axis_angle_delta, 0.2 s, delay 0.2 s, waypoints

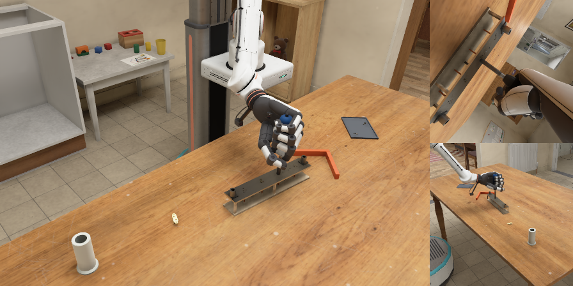R 653 -524 156, 54 -82 -20, 80 57 -18, 0, tips 49 92 145, 29 59 90, 8 56 92, -14 51 86, -30 48 82. Base. Camera 1114 -1167 717, -61 57 -55, 68 73 1

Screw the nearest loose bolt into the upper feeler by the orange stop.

position: -0.2 0.0 0.5; rotation: -0.67 0.74 -0.09 1.2; thumb: 0.0 0.0 0.0; index: 0.0 0.7 -0.7; middle: -0.1 0.9 -0.7; ring: -0.1 0.9 -0.8; little: -0.1 0.7 -1.0
base: 0.0 0.0 0.0
